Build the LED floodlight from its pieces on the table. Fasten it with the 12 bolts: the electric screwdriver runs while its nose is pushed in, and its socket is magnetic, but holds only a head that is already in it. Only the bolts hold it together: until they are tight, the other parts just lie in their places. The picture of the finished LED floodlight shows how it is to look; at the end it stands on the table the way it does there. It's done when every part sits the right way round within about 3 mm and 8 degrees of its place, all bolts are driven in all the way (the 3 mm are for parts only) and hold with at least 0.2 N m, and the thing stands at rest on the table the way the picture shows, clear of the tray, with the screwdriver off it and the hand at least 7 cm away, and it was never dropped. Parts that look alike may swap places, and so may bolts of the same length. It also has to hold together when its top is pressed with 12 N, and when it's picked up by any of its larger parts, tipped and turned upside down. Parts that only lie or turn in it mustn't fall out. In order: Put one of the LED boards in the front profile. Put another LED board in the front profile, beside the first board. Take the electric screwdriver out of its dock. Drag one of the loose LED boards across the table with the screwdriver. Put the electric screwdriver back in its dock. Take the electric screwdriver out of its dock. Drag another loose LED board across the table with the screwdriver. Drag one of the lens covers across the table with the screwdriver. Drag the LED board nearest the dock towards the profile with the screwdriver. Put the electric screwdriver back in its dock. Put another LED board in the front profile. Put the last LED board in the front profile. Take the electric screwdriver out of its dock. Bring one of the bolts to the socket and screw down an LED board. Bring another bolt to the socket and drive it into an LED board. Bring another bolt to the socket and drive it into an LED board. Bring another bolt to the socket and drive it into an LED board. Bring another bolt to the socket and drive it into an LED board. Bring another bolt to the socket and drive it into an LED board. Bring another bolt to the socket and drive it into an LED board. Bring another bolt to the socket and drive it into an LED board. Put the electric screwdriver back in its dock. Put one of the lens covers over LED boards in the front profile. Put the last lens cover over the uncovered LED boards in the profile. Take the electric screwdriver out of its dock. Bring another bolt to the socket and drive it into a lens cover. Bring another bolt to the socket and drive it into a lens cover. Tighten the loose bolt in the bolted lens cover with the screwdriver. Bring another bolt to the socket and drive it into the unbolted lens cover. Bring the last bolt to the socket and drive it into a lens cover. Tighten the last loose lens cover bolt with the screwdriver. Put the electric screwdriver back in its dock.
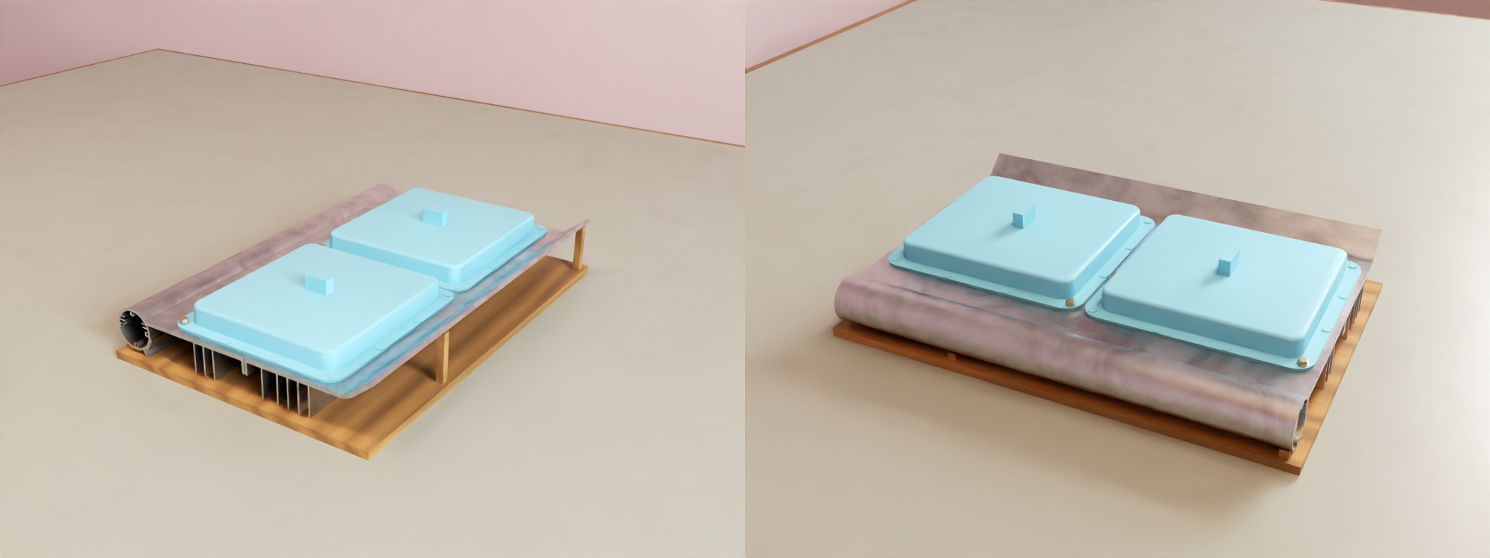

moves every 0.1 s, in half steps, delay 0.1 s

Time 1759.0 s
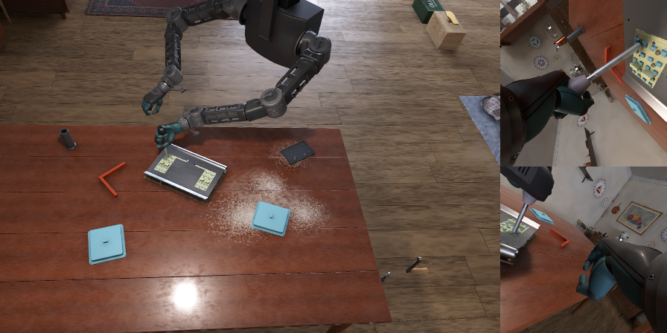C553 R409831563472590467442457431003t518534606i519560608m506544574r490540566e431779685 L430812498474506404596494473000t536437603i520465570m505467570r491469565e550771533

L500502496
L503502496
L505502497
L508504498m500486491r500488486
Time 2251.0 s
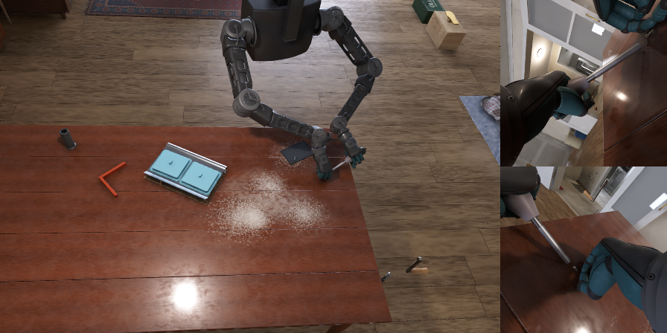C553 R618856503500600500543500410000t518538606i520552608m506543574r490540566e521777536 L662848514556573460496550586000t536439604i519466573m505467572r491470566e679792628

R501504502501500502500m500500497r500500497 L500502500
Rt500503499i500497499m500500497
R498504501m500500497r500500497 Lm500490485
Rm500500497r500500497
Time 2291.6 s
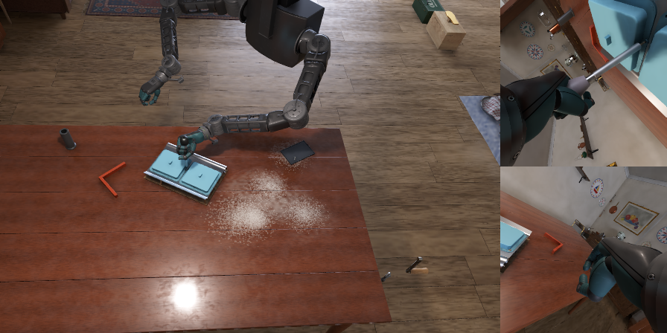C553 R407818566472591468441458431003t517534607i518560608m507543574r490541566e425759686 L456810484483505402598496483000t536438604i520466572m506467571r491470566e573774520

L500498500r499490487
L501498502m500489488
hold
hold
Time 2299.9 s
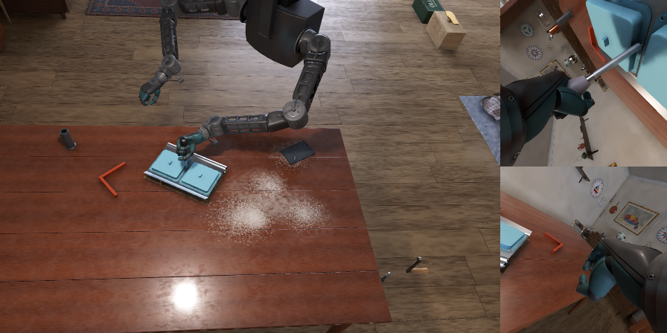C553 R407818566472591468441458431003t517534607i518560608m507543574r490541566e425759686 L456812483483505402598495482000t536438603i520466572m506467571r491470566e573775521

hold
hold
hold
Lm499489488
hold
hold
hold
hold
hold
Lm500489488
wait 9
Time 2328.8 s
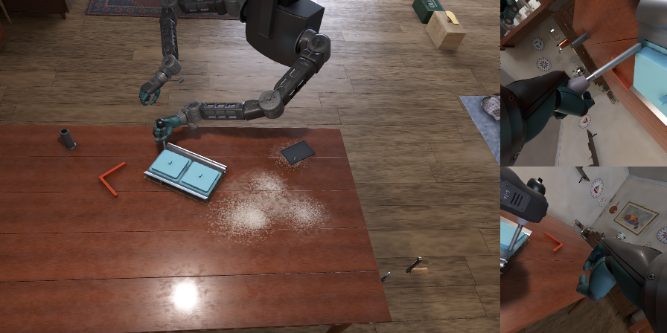C553 R407818566472591468441458431003t517534607i518560608m507543574r490541566e425759686 L427812507473505404596495472000t536438603i520466572m505467571r491470566e548777537

L500502500
L500504500
L500498500
hold
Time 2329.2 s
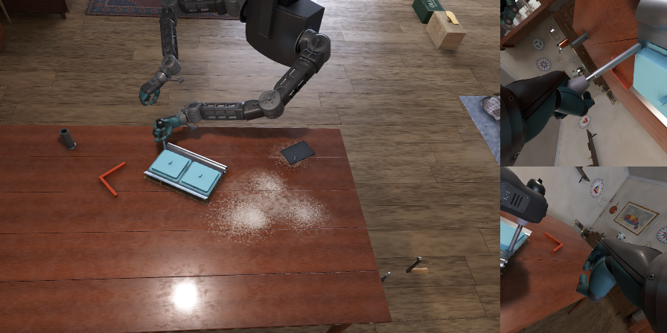C553 R407818566472591468441458431003t517534607i518560608m507543574r490541566e425759686 L427812507473505404596495472000t536438603i520466572m505467571r491470566e548777537

hold
hold
hold
hold
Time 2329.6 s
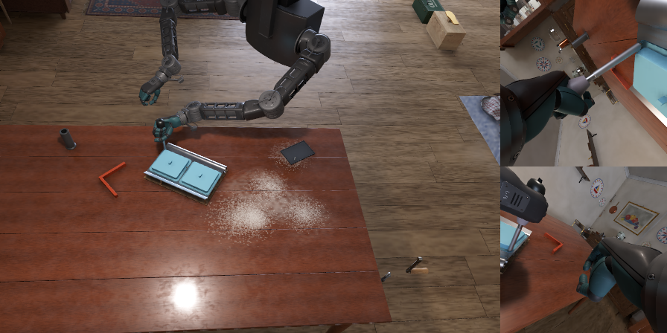C553 R407818566472591468441458431003t517534607i518560608m507543574r490541566e425759686 L427812507473505404596495472000t536438603i520466572m505467571r491470566e548777537

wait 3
L499500498
Lr499490485
L499502498
L499504498
L497504499
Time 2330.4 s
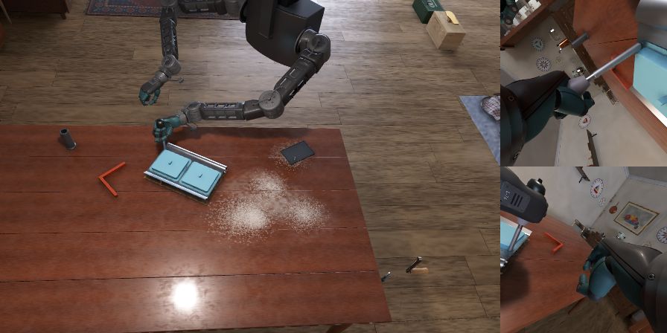C553 R407818566472591468441458431003t517534607i518560608m507543574r490541566e425759686 L426812507473505404596495472000t536438603i520466572m505467571r491470566e548777537

hold
L497502499
hold
L499502498
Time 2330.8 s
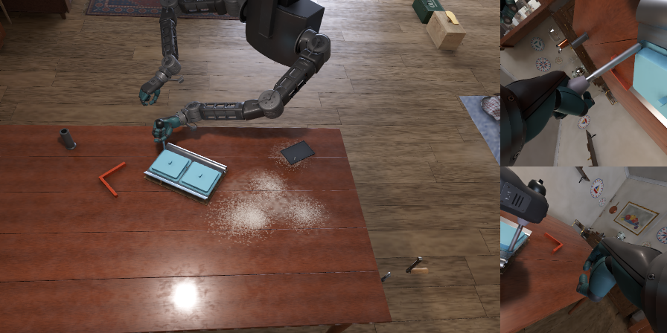C553 R407818566472591468441458431003t517534607i518560608m507543574r490541566e425759686 L426812507473506404596495472000t536438603i519466572m505467571r491470566e548777537

L503502496
L505502497
L508502498
L507502501
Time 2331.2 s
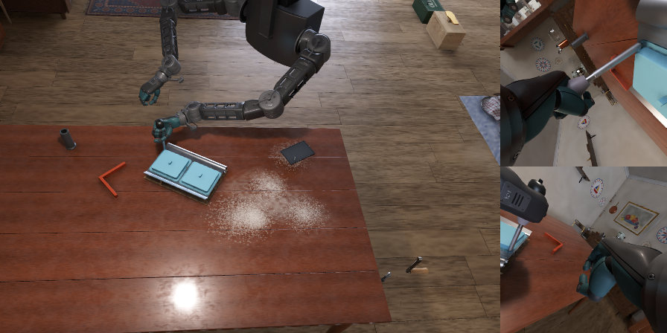C553 R407818566472591468441458431003t517534607i518560608m507543574r490541566e425759686 L426812507472506404596495472000t536438603i520466572m505467571r491470565e549777536

L505502504
L503504505
L499504507
L495504507
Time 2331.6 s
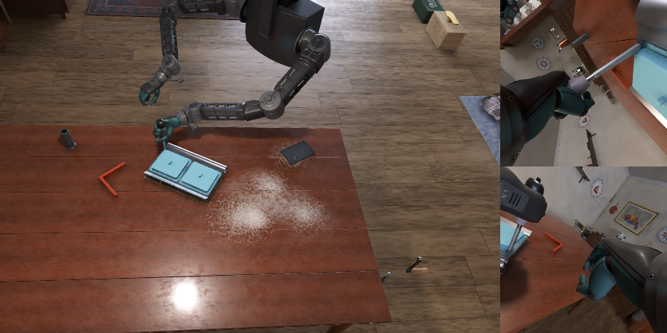C553 R407818566472591468441458431003t517534607i518560608m507543574r490541566e425759686 L427812507473506404596496473000t536438603i520466572m505467571r491470565e549777537

L494502506499500498500m501489490
L495502503
L495502498
L496504497
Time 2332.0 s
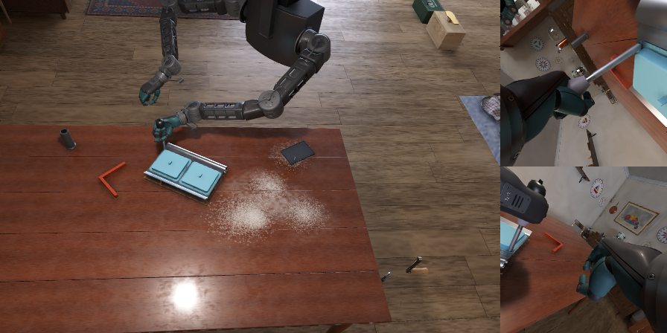C553 R407818566472591468441458431003t517534607i518560608m507543574r490541566e425759686 L426812507473505404596494473000t536438603i520466572m506467571r491470565e548777537

L500502496
L504500495m500489490
L504500500i501490486
L504502503r500490486
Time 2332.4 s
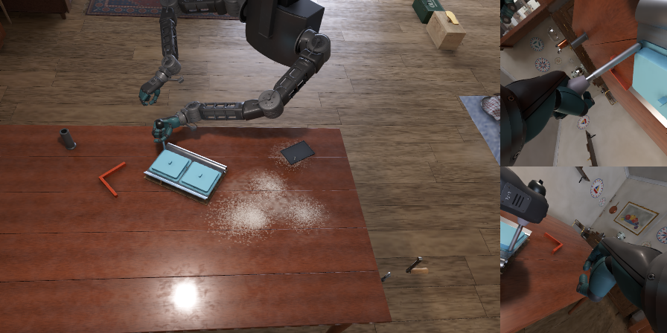C553 R407818566472591468441458431003t517534607i518560608m507543574r490541566e425759686 L426812507473506404596494472000t536438603i520466572m506467571r491470565e548777537

hold
hold
hold
Lr499490486
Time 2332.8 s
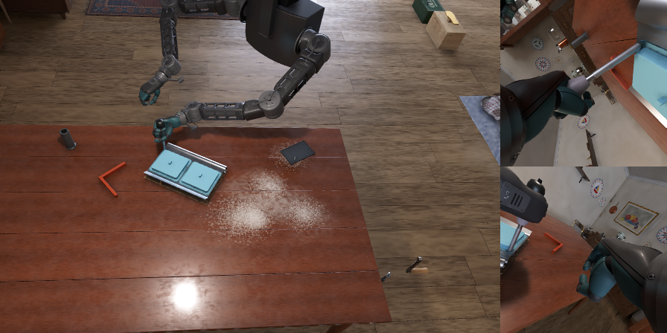C553 R407818566472591468441458431003t517534607i518560608m507543574r490541566e425759686 L427812507473506404596495473000t536438603i519466572m506467571r491470565e548777537

Lm499488490
Li502490486
hold
hold
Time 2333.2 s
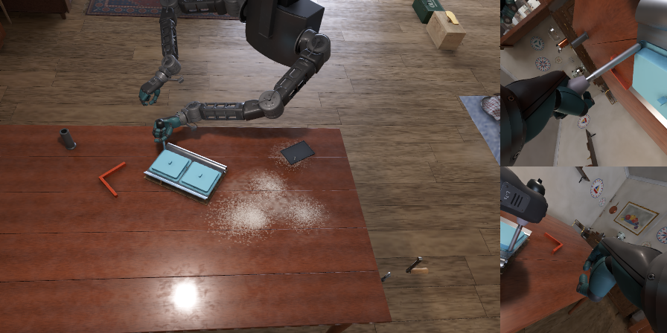C553 R407818566472591468441458431003t517534607i518560608m507543574r490541566e425759686 L427812507473506404596495473000t536438603i519466572m505467571r491470565e548777537

hold
hold
L501506502
hold
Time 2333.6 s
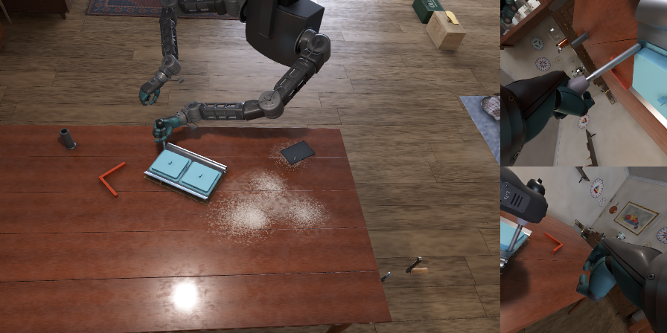C553 R407818566472591468441458431003t517534607i518560608m507543574r490541566e425759686 L427812507473506404596495473000t536438603i520466572m505467571r491470565e548777537

L503508501
L503508501
Lm500489490
L501506502
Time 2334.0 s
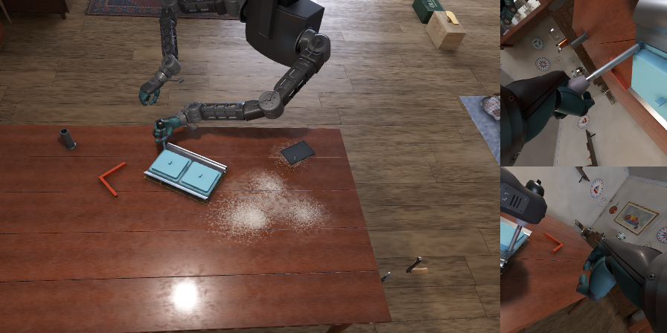C553 R407818566472591468441458431003t517534607i518560608m507543574r490541566e425759686 L427813507473506404596495473000t536438603i520466572m505467571r491470565e548778537

hold
hold
hold
hold
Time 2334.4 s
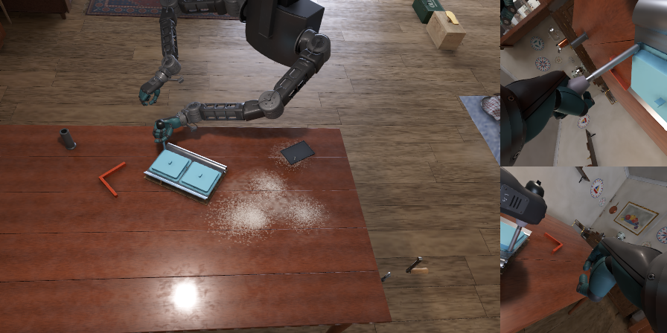C553 R407818566472591468441458431003t517534607i518560608m507543574r490541566e425759686 L427813507473506404596495473000t536438603i520466572m505467571r491470565e548778537

Lm501488490
L500506500
hold
L501506502
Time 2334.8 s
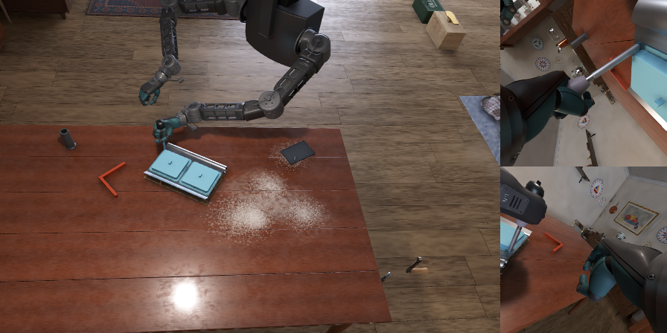C553 R407818566472591468441458431003t517534607i518560608m507543574r490541566e425759686 L427813507473506404596495473000t536438603i520466572m506467571r491470565e548778537

hold
hold
hold
Lm500488490
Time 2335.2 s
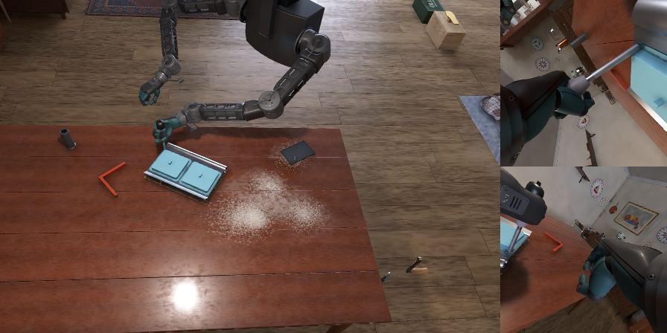C553 R407818566472591468441458431003t517534607i518560608m507543574r490541566e425759686 L427813507473506404596495473000t536438603i520466572m506467571r491470565e548778537

hold
hold
Lm499488490
L501506502
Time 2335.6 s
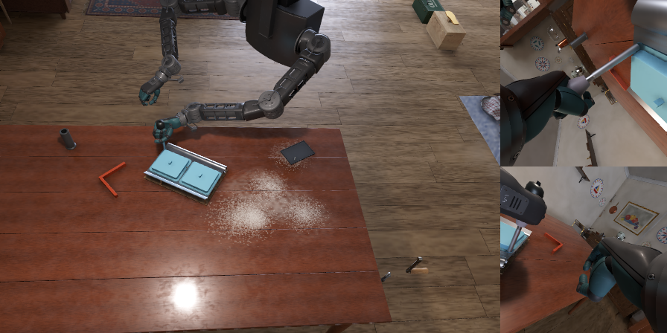C553 R407818566472591468441458431003t517534607i518560608m507543574r490541566e425759686 L427813507474506404596495473000t536438603i520466572m506467571r491470565e548778537

hold
hold
hold
L502506504
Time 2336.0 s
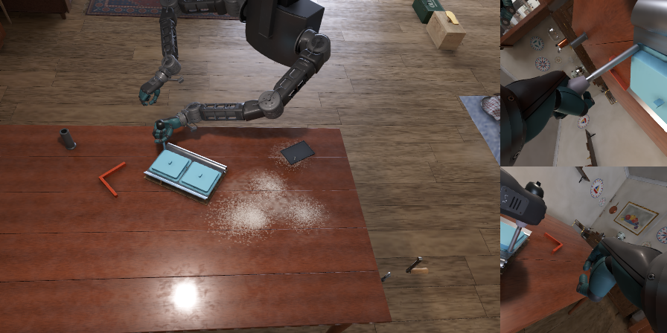C553 R407818566472591468441458431003t517534607i518560608m507543574r490541566e425759686 L427813507473506404596495473000t536438603i520466572m505467571r491470565e548778537

hold
Lr499490487
L501506502
hold
L501506502
Lm500489490
hold
L501508502
Li501490486
hold
Lm501489490
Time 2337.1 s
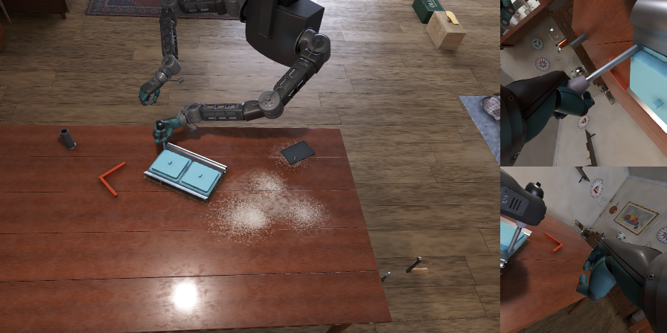C553 R407818566472591468441458431003t517534607i518560608m507543574r490541566e425759686 L427814507473506404596495473000t536438603i519466572m506467571r491470566e548778538

Lr500490486
hold
hold
Li502490486
hold
L502508504r499490486
hold
hold
Lm500489490
hold
hold
hold
hold
Lm499489490
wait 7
Lm500488490
hold
hold
Lm501489490
hold
hold
hold
Lr500490485
hold
hold
hold
Lm500489490
hold
Lr499490485
hold
hold
Lm499488490
hold
hold
hold
hold
Lr499490486
hold
hold
Lm500489490
hold
hold
hold
Lm501488490
hold
hold
hold
hold
hold
hold
Lr500490486
Lm500489490
L501508502496500502500
L501500502
L501490502
